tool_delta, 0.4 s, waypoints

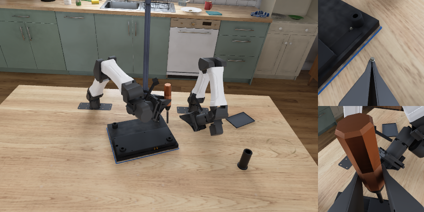R 68 603 895, 77 35 53, 58 -7 -81, 31. L 163 775 987, -76 58 30, 55 32 77, 1. Camera 850, 3 58 81, 100 -5 0

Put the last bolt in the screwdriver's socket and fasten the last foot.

R524447508504503493490 L524447525514520463499
